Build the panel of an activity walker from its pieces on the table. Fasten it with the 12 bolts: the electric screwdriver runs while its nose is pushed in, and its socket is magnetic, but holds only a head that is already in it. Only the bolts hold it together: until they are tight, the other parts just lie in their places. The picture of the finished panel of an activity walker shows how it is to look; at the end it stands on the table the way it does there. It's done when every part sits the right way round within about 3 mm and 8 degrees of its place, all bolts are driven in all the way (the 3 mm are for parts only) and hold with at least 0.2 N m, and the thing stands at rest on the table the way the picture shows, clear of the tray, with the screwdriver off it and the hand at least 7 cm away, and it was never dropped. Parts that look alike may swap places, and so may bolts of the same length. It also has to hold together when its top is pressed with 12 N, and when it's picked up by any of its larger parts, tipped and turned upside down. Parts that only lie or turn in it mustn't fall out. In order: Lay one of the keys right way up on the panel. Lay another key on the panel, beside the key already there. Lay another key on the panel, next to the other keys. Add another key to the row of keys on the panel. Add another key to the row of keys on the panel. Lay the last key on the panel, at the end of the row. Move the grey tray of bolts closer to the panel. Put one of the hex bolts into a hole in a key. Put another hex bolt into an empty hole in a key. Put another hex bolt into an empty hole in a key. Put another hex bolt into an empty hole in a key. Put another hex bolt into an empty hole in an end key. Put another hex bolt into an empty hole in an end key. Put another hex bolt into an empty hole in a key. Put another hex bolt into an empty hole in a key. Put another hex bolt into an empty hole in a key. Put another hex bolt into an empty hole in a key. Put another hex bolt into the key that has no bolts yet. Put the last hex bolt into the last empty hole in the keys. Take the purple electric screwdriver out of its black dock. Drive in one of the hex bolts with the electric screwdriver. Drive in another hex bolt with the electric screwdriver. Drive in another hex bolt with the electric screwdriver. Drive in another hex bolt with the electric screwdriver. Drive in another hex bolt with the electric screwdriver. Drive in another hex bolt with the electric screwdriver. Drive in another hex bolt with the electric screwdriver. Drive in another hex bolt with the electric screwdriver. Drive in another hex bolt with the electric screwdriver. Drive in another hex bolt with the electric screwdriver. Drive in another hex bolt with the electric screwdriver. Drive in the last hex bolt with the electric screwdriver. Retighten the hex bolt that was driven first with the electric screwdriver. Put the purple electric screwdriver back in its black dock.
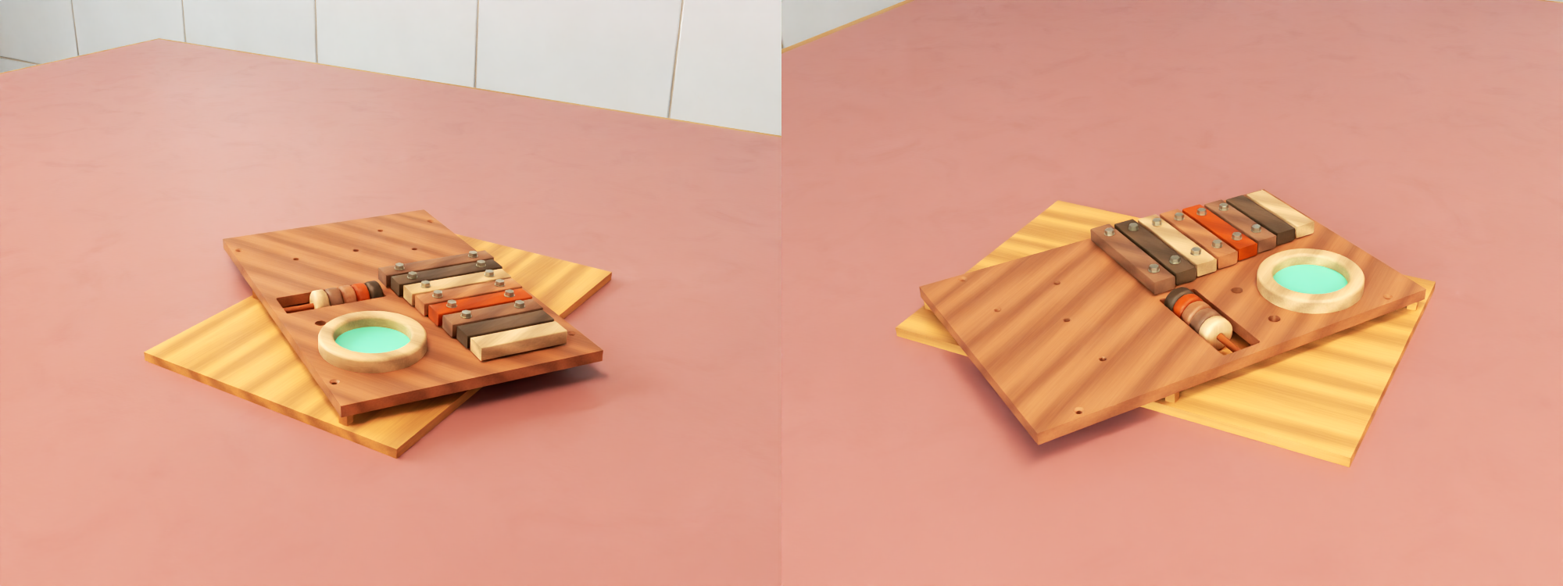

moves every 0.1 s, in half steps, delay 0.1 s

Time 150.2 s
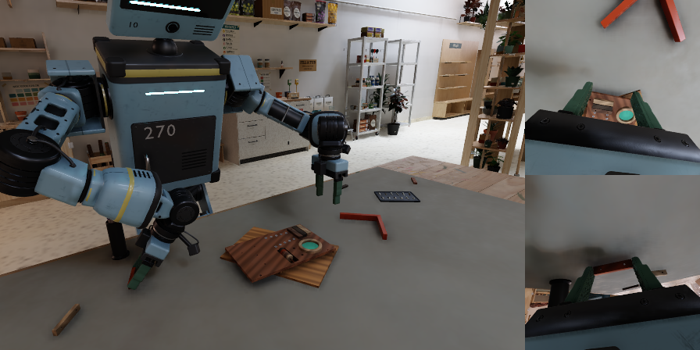C518 R416612403440579485524500403065e390531380 L547588459500600500548500412066e549547535

R527468512504498489500
R545464518505496481500
R560462524507496474500
R576464529510494467500
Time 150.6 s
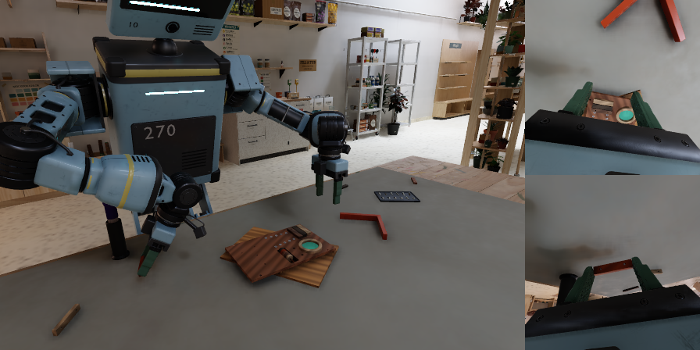C518 R426603407453587487526500404065e390526379 L547588459500600500548500412066e549547535

R587468533510494464500
R593476536510494461500
R593482536512492460500
R593488536513492459500e511502504
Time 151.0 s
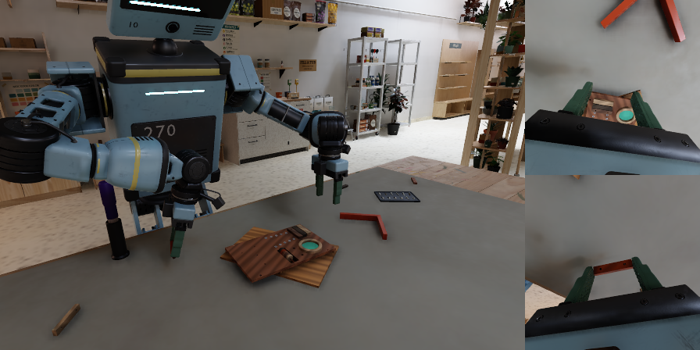C518 R443598414476597492531500405065e393525379 L547588460500600500548500412066e549547535

R594492538515492458500
R595494540516492459500
R595498540516494459500
R597500538515494458500
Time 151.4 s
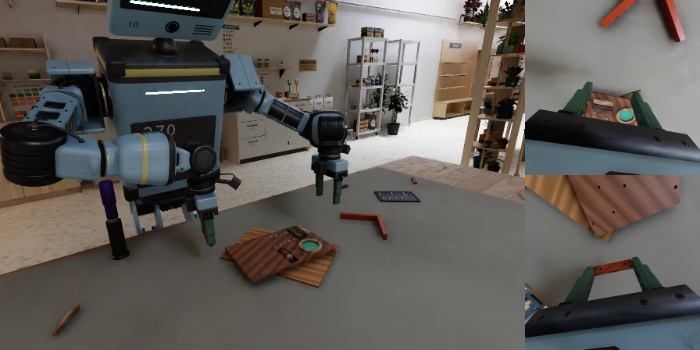C518 R466596424510599505537501407065e396528381 L547588460500600500548500412066e549547535

R598502537515492458500
R595504537516492459500e512536516
R595508540519492459500
R595510537519494459500
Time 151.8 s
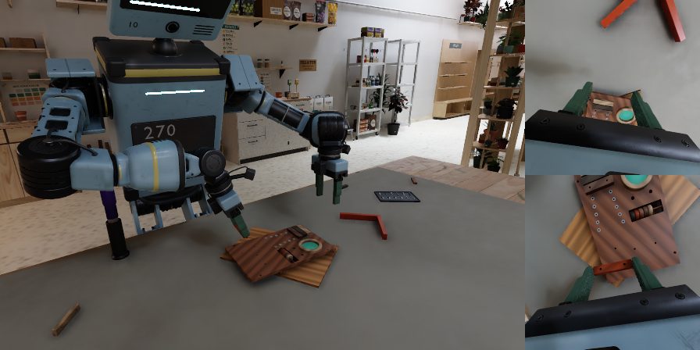C518 R487597433538590518542501409065e400537385 L547588459500600500548500412066e549547535

R595512537519494459500
R591516535517494461500e520546532
R584518533517494464500
R571520528515494470500
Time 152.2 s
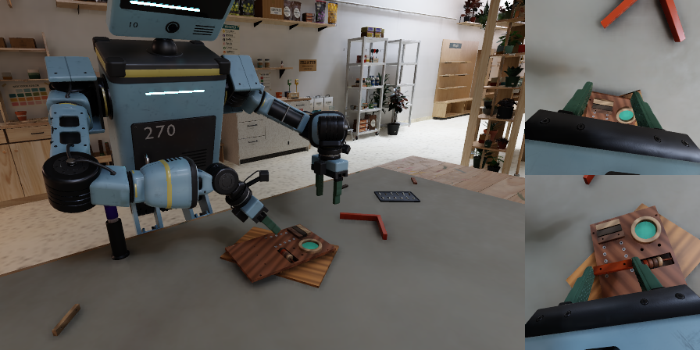C518 R508599441561573533547501412065e404547393 L547588459500600500548500412066e549547535

R553522522511496476500
R537522514508498484500
R522520508505500491500
R510514503502500496500
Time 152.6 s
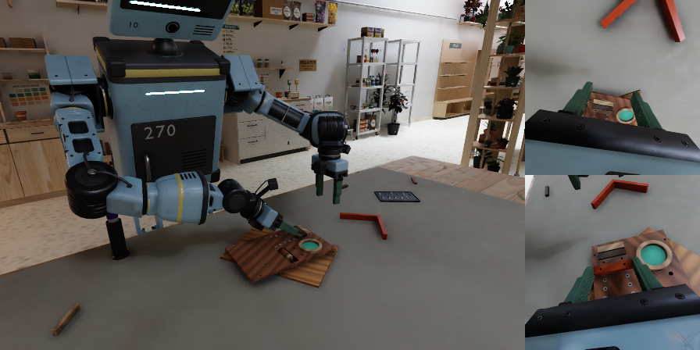C518 R516603445569562539549501413065e408552398 L547588459500600500548500412066e549547535

R502510499
hold
hold
hold
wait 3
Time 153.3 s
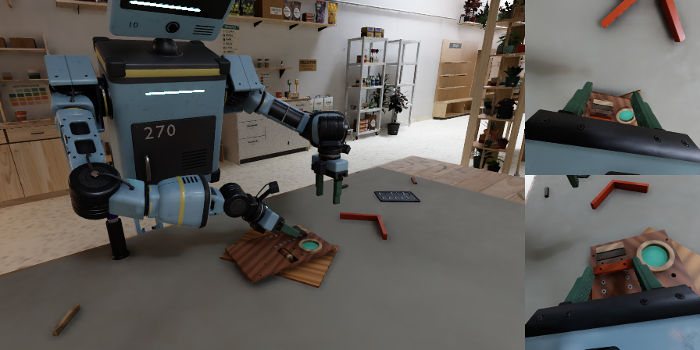C518 R517605444569562538549500413065e408553399 L547588459500600500548500412066e549547535

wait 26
R501502502
R500506503
R498508501
R500510500
R500512500
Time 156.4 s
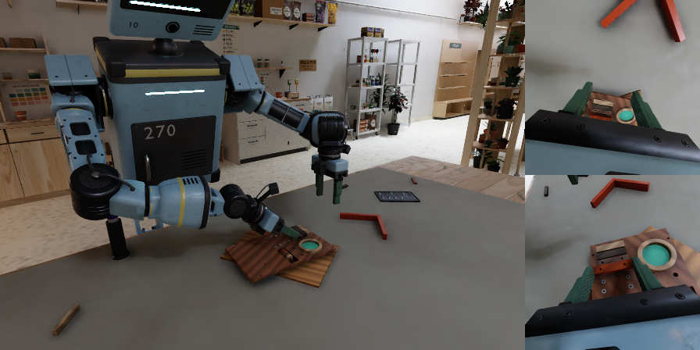C518 R517606445569561538549500413065e408553399 L547588460500600500548500412066e549547535

R500512500
R500510500
R500508500
hold
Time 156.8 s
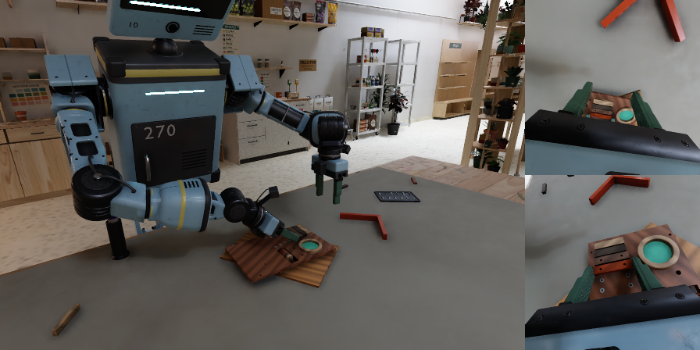C518 R517608445569561539549500413065e408554400 L547588459500600500548500412066e549547535

R500502500
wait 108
R500502500500500500514
R500502500500500500505
hold
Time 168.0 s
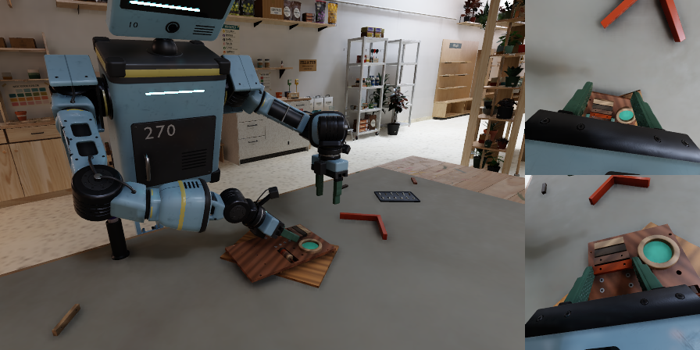C518 R517609445569561538549500413078e408554400 L547588459500600500548500412066e549547535

hold
R500496500
R500490500
R502482499
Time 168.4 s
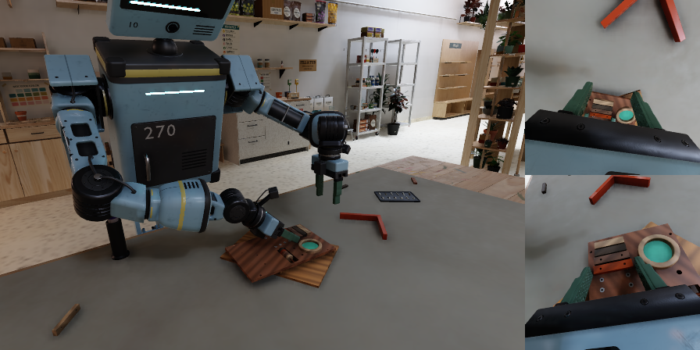C518 R517608445569561538549500413070e408554400 L547588460500600500548500412066e549547535

R500474500
R500466500
R500462500
R500464500
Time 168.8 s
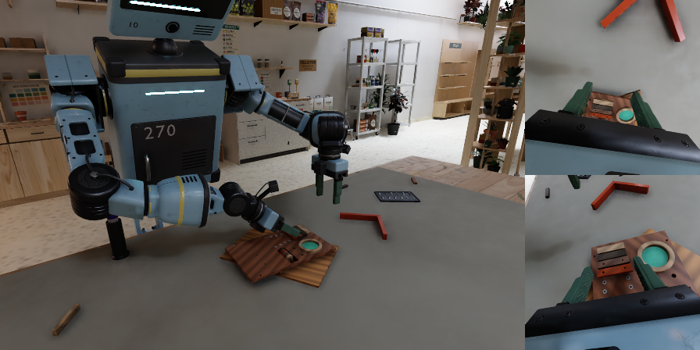C518 R517602445569561538549500413070e408552398 L547588459500600500548500412066e549547535

R500472500e501482489
R500482500
R498490501
hold
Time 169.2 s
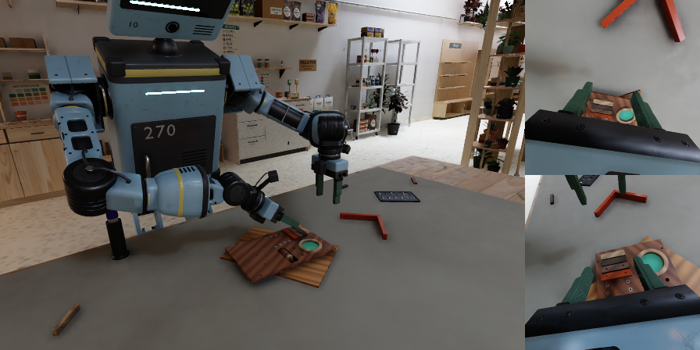C518 R517597445569561538549500413070e408549396 L547588459500600500548500412066e549547535

hold
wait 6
B500501500
B499503500
B498506500
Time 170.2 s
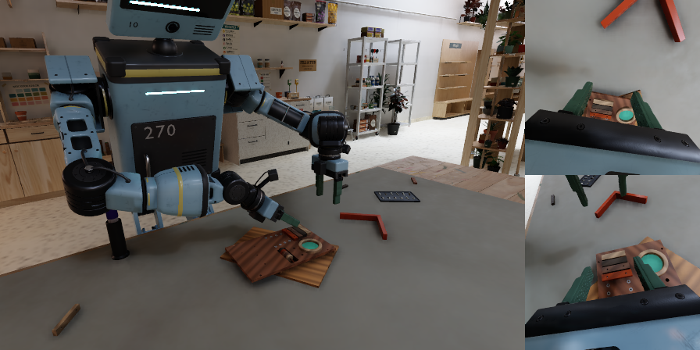C518 R517596445569561538549500413070e408549396 L547588460500600500548500412066e549547535

R501500502 B498509500
B497512500
B497514500
B496517500
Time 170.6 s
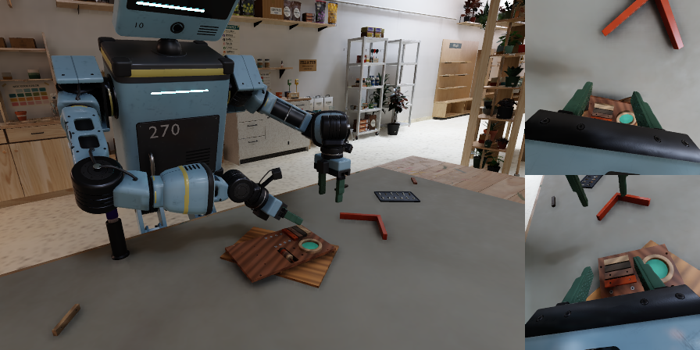C518 R520596448569561539549500413070e410549399 L550588463500600500548500412066e552547538

B495519500
B494522500
B494524500
B494526500
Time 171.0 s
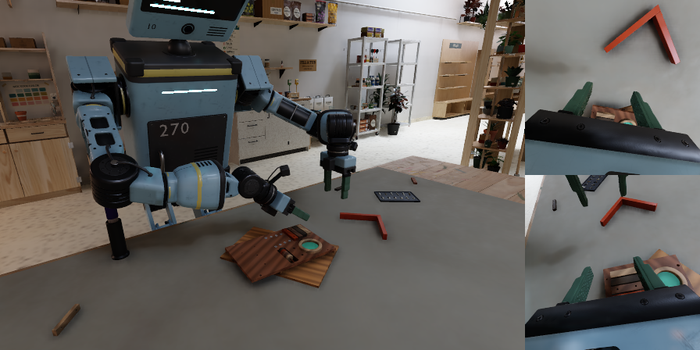C518 R526596455569561538549500413070e416549405 L556588470500600500548500412066e557547545

B493527500
B493529500
B492532501
B492533501
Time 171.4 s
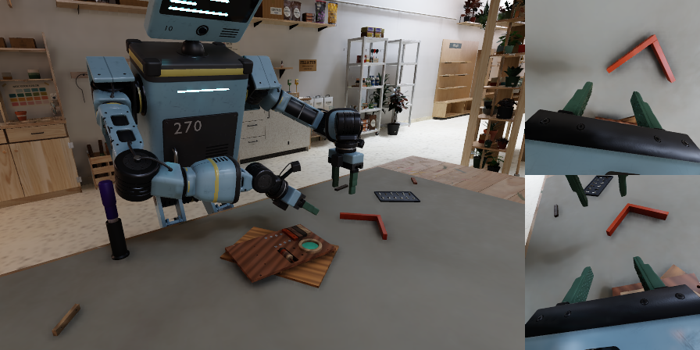C518 R536596466569561539549500413070e427549417 L566588480500600500548500412066e569547556

B492535500
B491536500
B491536500
B491537500
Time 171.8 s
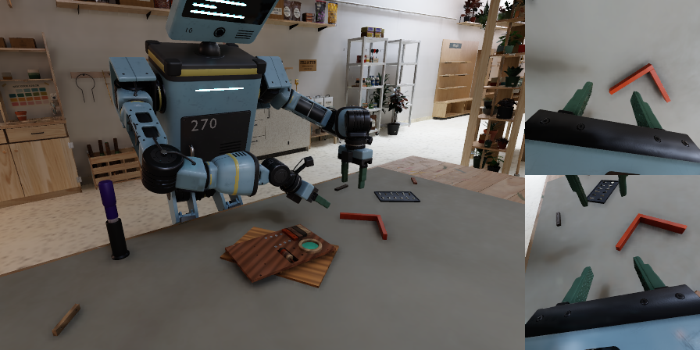C518 R547596478569561539549500413070e438549429 L578588492500600500548500412066e580547568

B490539500
B490539500
B490539500
B490539500
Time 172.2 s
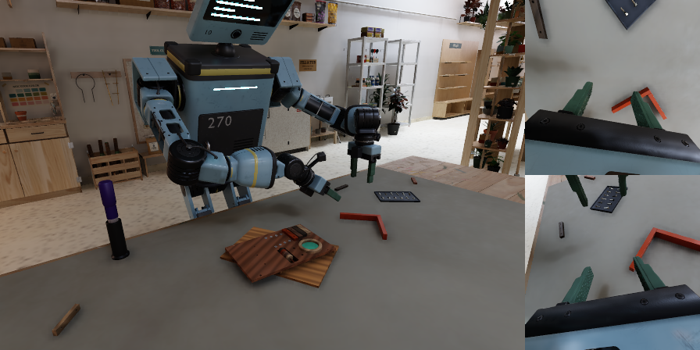C518 R559596491569561539549500413070e450549442 L590588505500600500548500412066e592547581

B491539500
B491540500
B490539501
B490538501
